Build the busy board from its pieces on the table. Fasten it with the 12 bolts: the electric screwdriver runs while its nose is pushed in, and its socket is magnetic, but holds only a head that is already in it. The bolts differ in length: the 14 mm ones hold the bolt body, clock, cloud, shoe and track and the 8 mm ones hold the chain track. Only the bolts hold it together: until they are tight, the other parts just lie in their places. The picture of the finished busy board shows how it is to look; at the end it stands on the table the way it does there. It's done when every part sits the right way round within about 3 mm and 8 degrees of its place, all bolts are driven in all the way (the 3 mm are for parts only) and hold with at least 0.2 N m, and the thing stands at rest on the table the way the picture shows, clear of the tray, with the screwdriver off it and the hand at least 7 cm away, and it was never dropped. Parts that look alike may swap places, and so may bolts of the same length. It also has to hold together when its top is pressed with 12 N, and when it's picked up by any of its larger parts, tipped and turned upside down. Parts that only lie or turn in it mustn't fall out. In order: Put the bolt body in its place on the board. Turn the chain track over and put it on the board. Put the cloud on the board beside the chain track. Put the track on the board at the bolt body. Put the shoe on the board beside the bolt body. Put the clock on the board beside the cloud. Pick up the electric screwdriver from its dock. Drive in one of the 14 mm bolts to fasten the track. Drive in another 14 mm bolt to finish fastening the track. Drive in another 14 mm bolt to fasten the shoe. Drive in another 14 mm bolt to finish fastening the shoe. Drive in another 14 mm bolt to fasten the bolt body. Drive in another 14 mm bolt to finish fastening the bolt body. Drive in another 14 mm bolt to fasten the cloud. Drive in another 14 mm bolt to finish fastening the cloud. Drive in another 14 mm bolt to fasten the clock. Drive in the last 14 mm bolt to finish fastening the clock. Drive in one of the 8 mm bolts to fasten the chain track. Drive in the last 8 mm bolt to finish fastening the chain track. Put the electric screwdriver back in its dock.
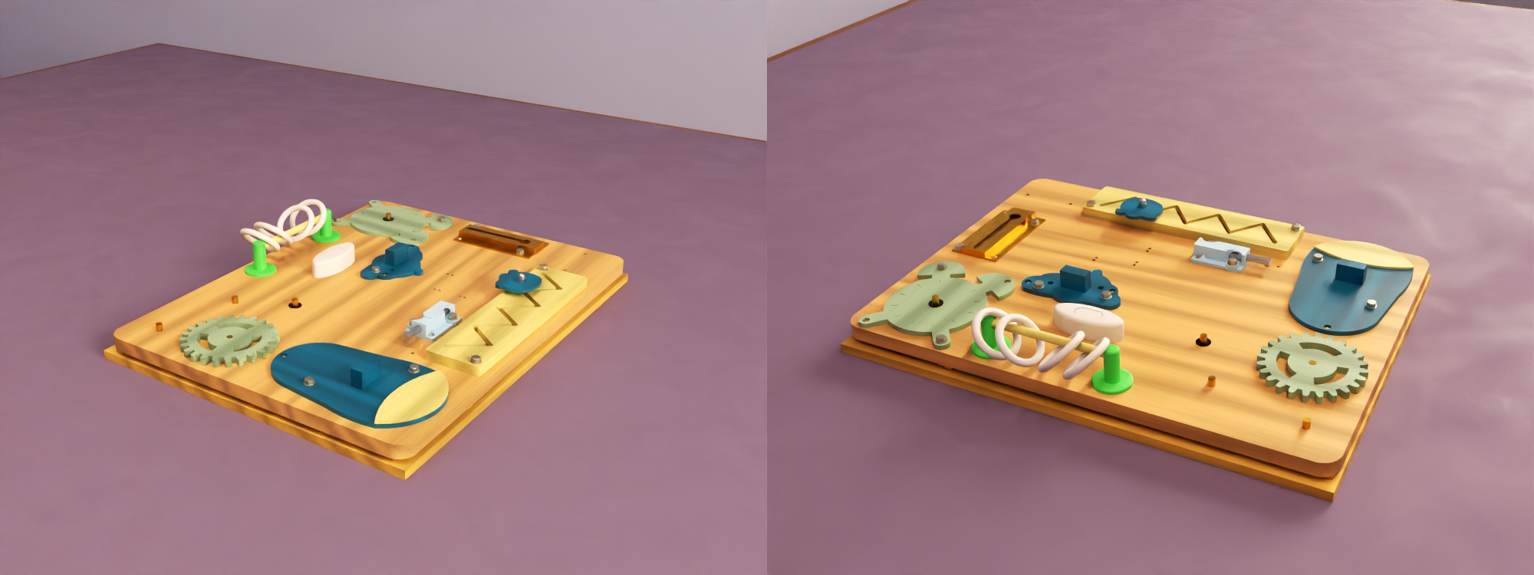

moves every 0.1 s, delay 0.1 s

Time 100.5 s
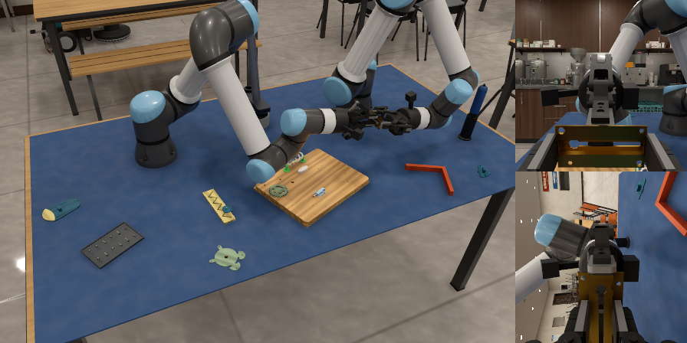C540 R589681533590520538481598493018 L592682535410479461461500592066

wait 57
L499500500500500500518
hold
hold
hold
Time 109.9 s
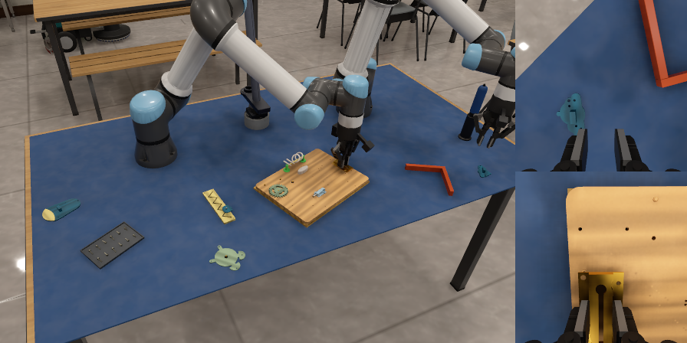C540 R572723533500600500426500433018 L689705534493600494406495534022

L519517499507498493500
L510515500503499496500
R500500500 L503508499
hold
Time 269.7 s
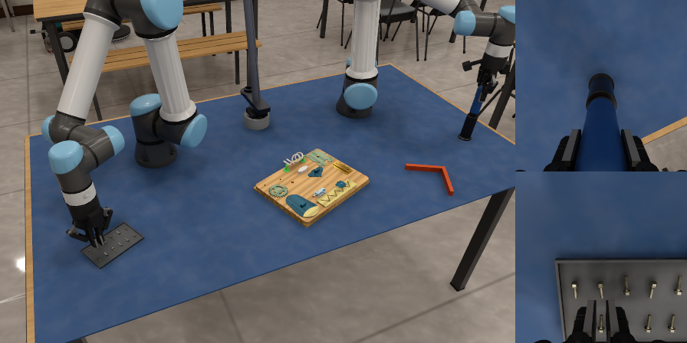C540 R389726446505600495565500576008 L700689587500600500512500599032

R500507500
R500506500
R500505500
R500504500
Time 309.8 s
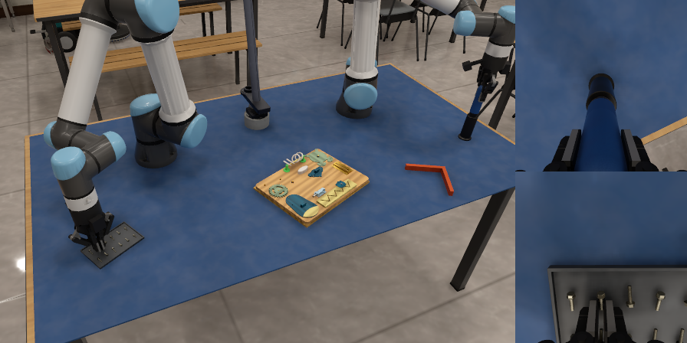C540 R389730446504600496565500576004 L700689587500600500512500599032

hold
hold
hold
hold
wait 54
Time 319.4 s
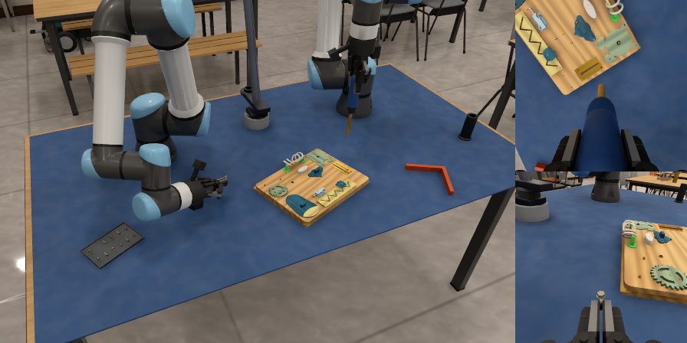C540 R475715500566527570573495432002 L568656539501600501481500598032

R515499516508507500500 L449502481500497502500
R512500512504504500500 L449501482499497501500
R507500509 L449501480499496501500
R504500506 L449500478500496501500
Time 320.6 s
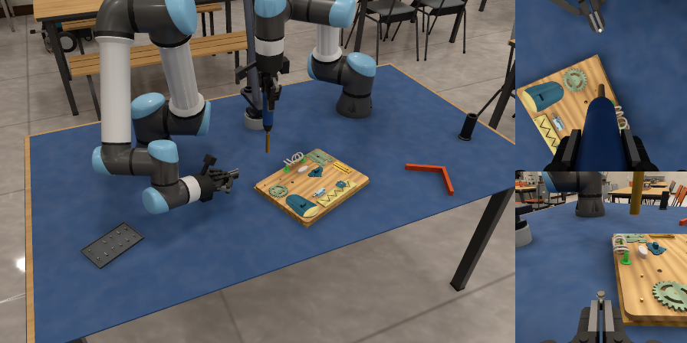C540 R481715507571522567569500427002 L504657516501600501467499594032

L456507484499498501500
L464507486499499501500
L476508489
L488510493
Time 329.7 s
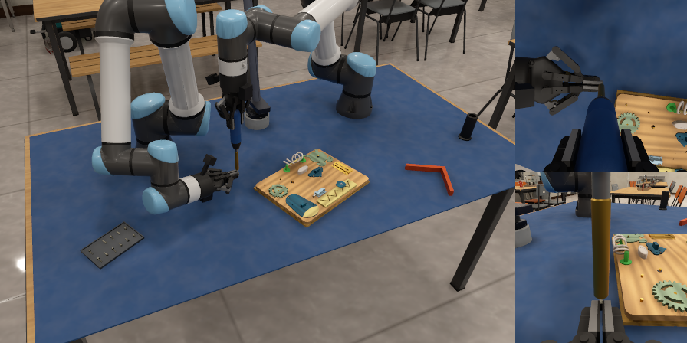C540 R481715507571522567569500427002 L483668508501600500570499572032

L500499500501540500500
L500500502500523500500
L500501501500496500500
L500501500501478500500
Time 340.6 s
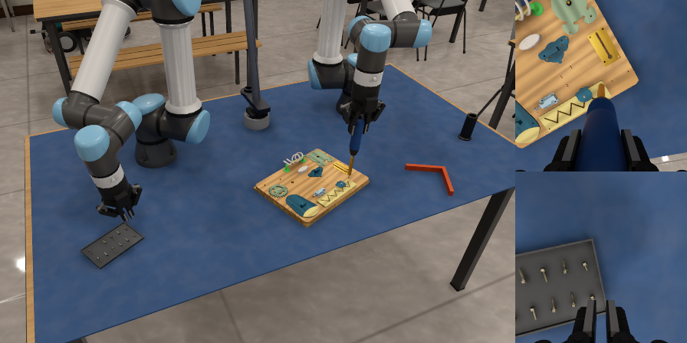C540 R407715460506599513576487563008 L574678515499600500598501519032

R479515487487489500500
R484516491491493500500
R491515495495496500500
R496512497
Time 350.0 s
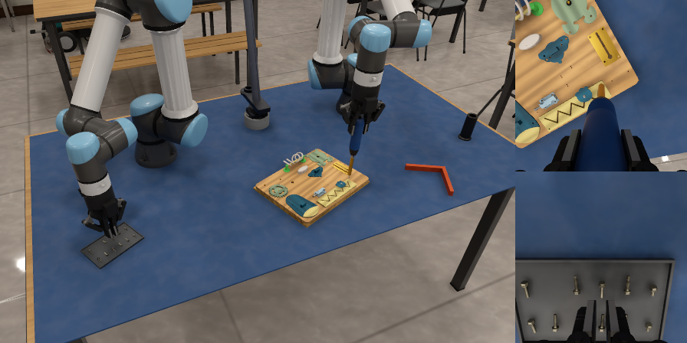C540 R396725454505600495565501576008 L574679515499600500598500519032

L500502499
L500503499
L500503499
L500502499
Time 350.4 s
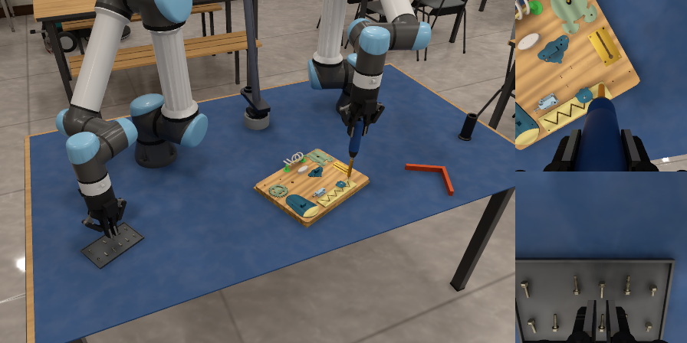C540 R396725454505600495565501576008 L574680515500600501598500519032

L500502500
L500503500
L500503500
L500503500
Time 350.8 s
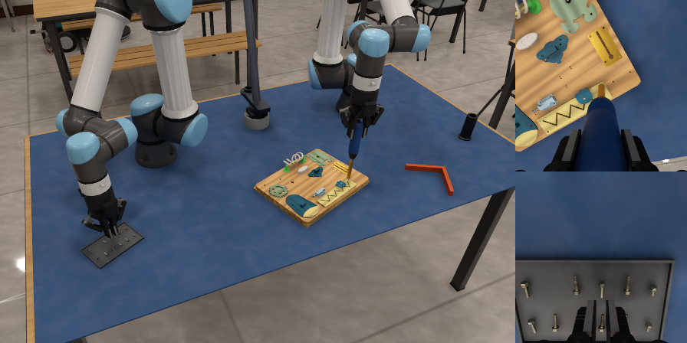C540 R396725454505600495565501576008 L574682515500600500598500519032

L500503500
L500504500
L500506500
hold
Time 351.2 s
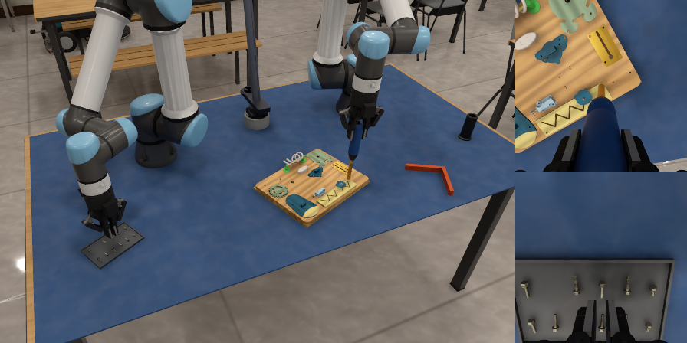C540 R396725454505600495565501576008 L574683515500600501598500519032

hold
L500503501
hold
hold
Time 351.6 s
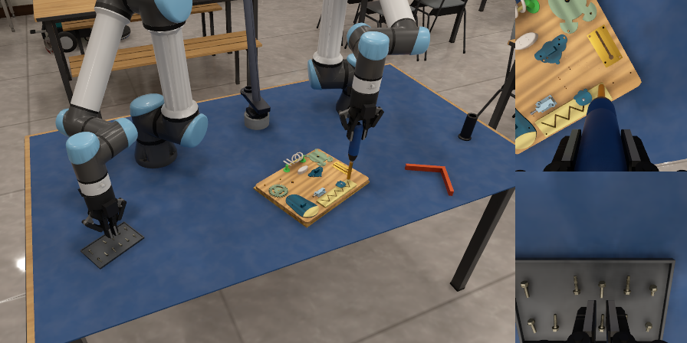C540 R396725454505600495565501576008 L574683515500600501598500519032

L500505500
hold
R500501500
R500504500
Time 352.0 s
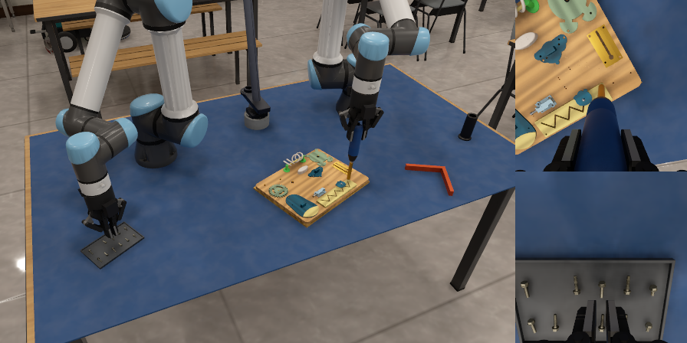C540 R396725454505600495565501576008 L574684515500600501598500519032

R500507500 L500504501
R499507500 L500505501
R499507501
R500506501 L500504500
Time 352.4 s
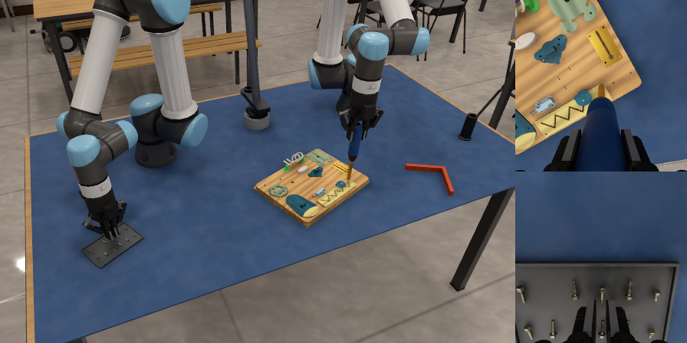C540 R396727454505600495565500576008 L574684515500600500598500519032

R500505500
R500503500 L500505500
R500502500
hold
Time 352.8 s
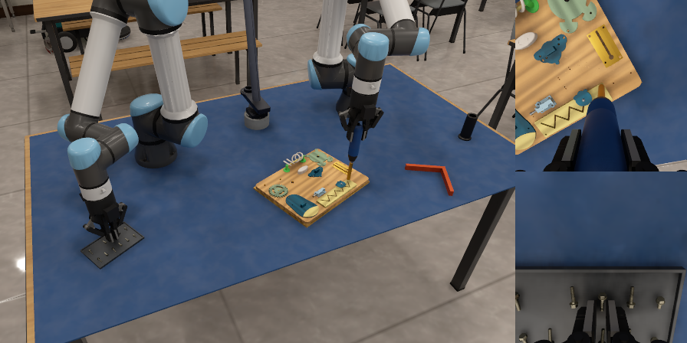C540 R396730454505600495565501576008 L574684515500600501598500519032

hold
R500500500500500500503
R500500500500500500503
R500500500500500500496
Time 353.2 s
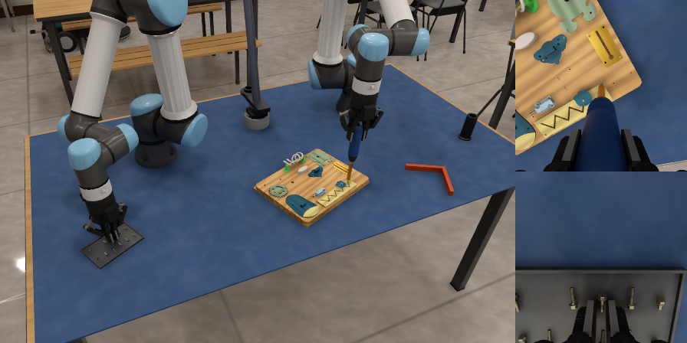C540 R396730454505600495565501576011 L574684515500600501598500519032

L500505501
R499501500
L500504500
R500501501
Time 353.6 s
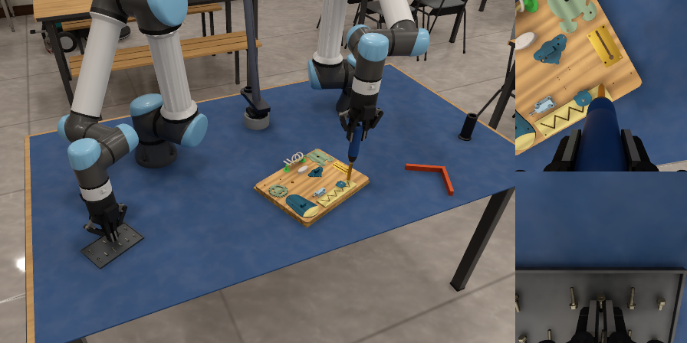C540 R396730454505600495565501576004 L574684515500600500598500519032

hold
L500505501
hold
hold
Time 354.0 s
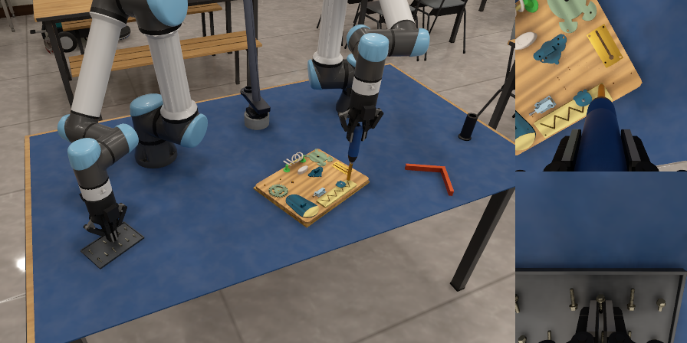C540 R396730455505600495565501576004 L574685515500600501598500519032

L500504500
R500501500500500500495
hold
L500505501
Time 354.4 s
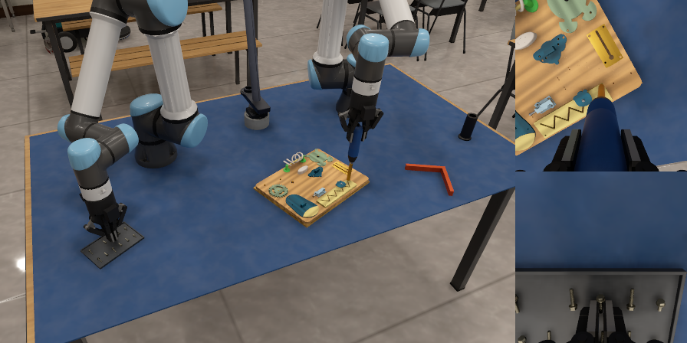C540 R396730455505600495565500576003 L574685515500600501598500519032

hold
hold
L500504500
hold
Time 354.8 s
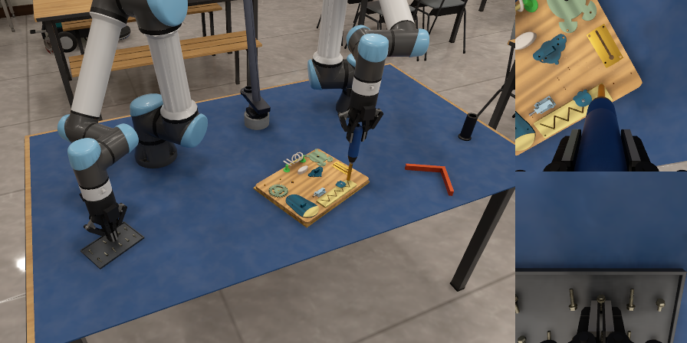C540 R396730455505600495565500576002 L574685515500600500598500519032

hold
hold
hold
hold
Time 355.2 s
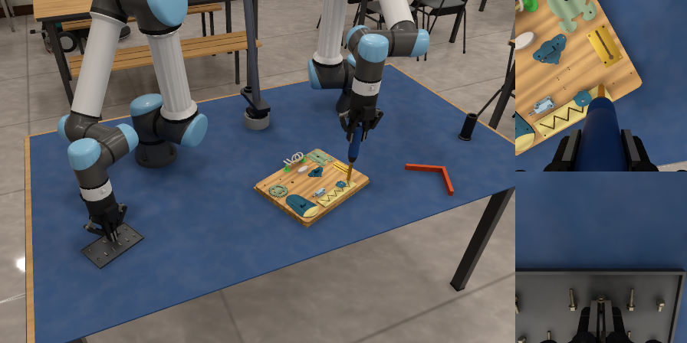C540 R396730455505600495565500576002 L574685515500600501598500519032

L500505500
hold
hold
hold
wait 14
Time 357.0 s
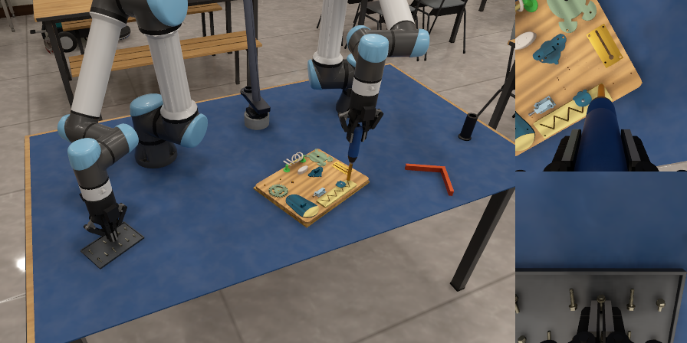C540 R396730455505600495565500576002 L574685515500600501598500519032

hold
hold
hold
hold
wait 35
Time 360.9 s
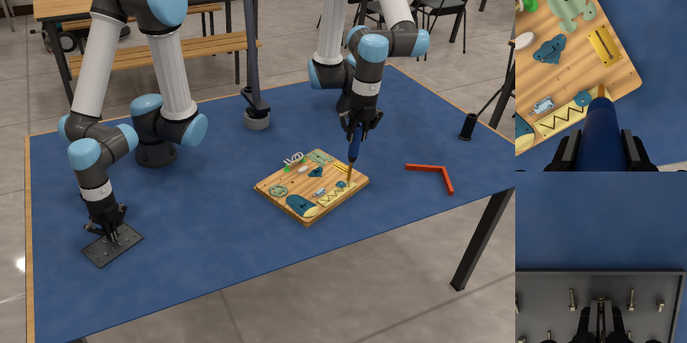C540 R396730455505600495565500576002 L574685515500600501598500519032

hold
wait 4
R500500500 L499504501
R501494500 L499498501
R503486502 L499489501
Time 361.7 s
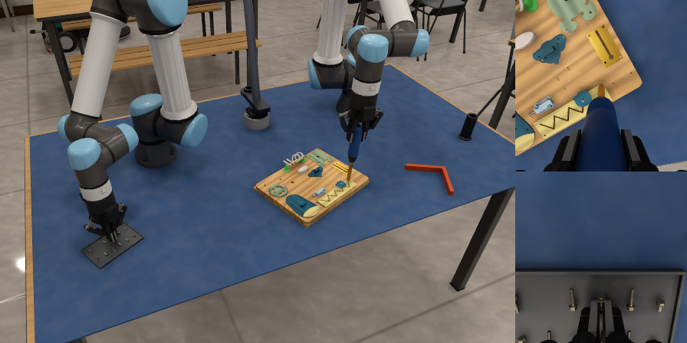C540 R396729455505600495565501576002 L574684515500600500598500519032

R511481507504504500500 L497476500
R520481514509508500500 L492463499
R524485516512510501500 L478463498
R525490515514511500500 L463471497
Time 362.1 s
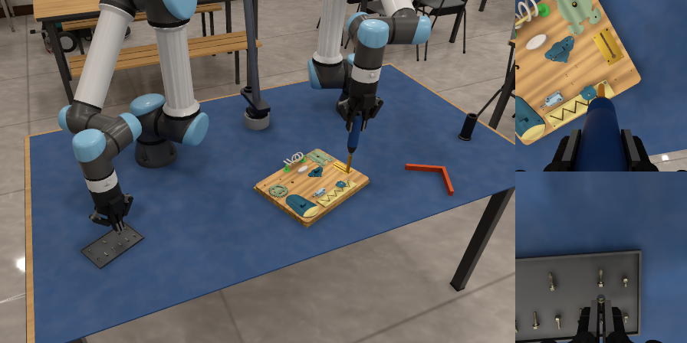C540 R402722459504600503571495570002 L571673515500600500598500519032

R526495514515512500500 L454479496
R526495513515513500500 L450483496
R526496512515512500500 L448488495
R527497512515512499500 L445491494
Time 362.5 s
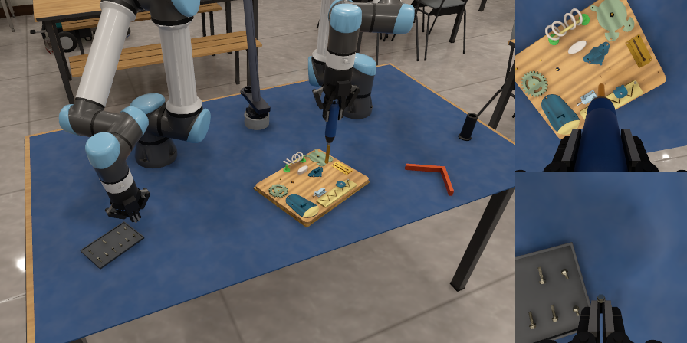C540 R413719464506597522582483554002 L551665513500600500598500519032

R527498512515512499500 L445493494
R528499513515513500500 L445493495
R528498513515513500500 L446494495
R527498512515513500500 L445494494
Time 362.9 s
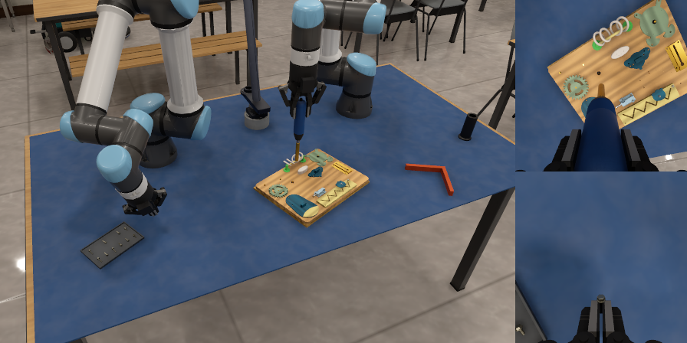C540 R426718470512590541591473533002 L526662512500600501598500519032

R527497511515512500500 L448496495
R528497511515512499500 L450498495
R528498512514513499500 L451499495
R526500513515513500500 L450500496
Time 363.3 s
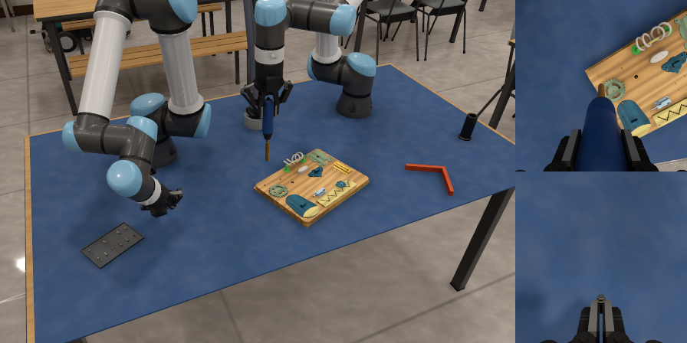C540 R438717474520580556595469510002 L504660510500600501598500519032

R526499513515513500500 L454502496
R525499514515513500500 L463506497
R525498515514513500500 L476508498
R524498515514513499500 L489509499
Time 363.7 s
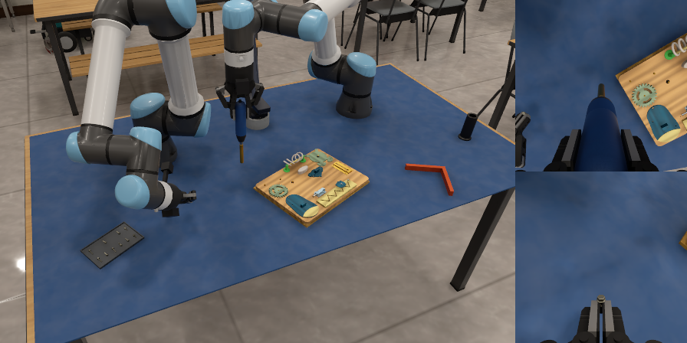C540 R449717480532567567594470485002 L485662509500600501598500519032

R524498516514513499500 L497508499
R524499518515513500500 L500505500
R523498519515513500500 L501502500
R523497519514513500500
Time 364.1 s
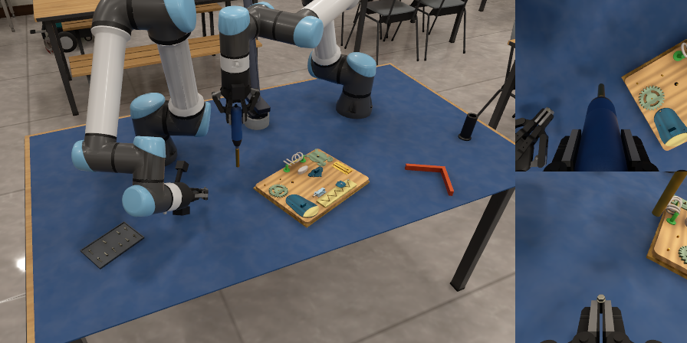C540 R460716488545552573589476462002 L484666509500600501598500519032

R523498519514513500500
R523499519514512500500
R523499519515513500500
R522499519514513500500
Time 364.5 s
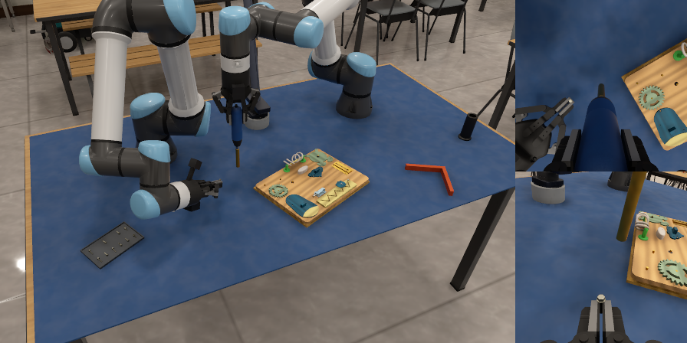C540 R470715496558537573581486442002 L484666509500600500598500519032

R519498518513512500500
R518498518511510500500
R515499514507507500500
R511499510504504500500
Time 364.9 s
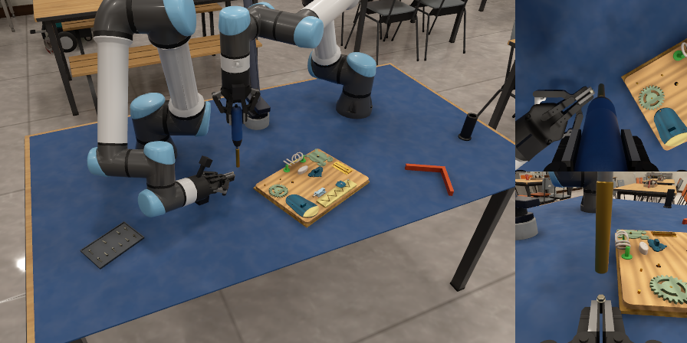C540 R479714504569524568570498429002 L484666509500600501598500519032

R506499506
R503500504
hold
R501500501
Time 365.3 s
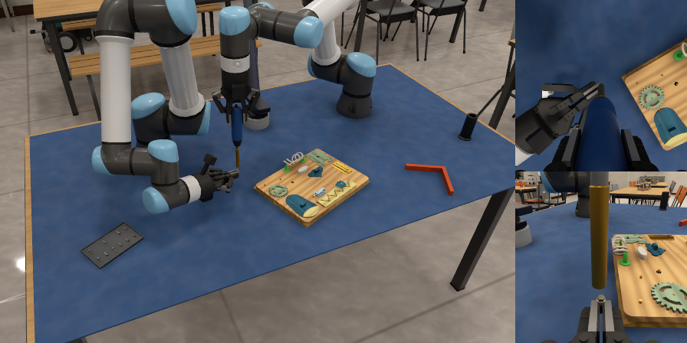C540 R481714506571522567569500427002 L484666509500600501598500519032

hold
R500499500
hold
hold
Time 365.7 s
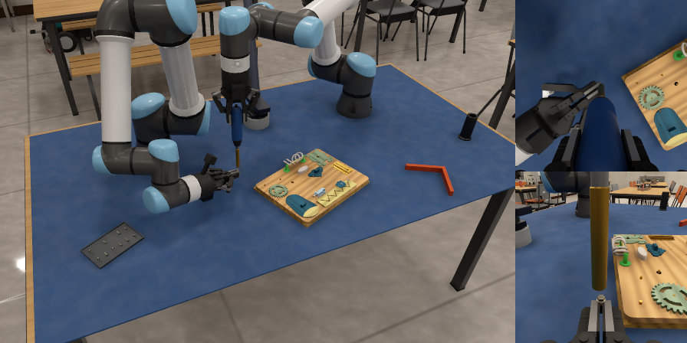C540 R481714506571522567569499427002 L484666509500600500598500519032

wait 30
L500499499
L499500498
L498500497
L499501498
L500501500
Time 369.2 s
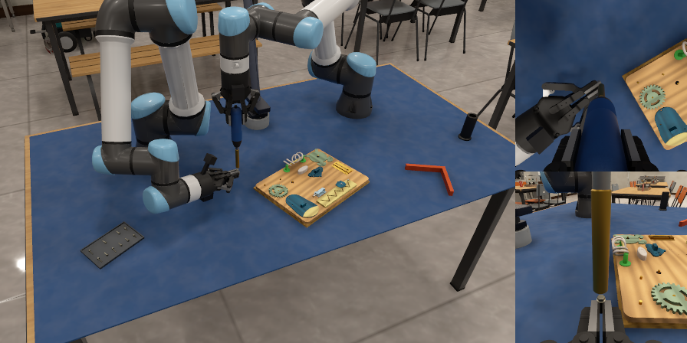C540 R481714506571522567569499427002 L484666508500600501598500519032

L500503500
L500503500
L500503500
L500502500
